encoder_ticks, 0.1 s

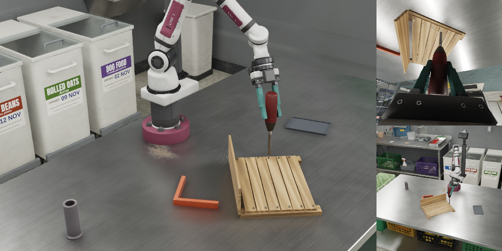R joints -22 16 119 -54 39 78, 407 64 180, 42 -25 -87, 51 86 0, 37. Camera 1293 -1259 952, -61 65 -45, 74 67 -3
1794,2228,3407,1430,2496,2931,37

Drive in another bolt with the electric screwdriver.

1793,2230,3411,1425,2492,2939,0
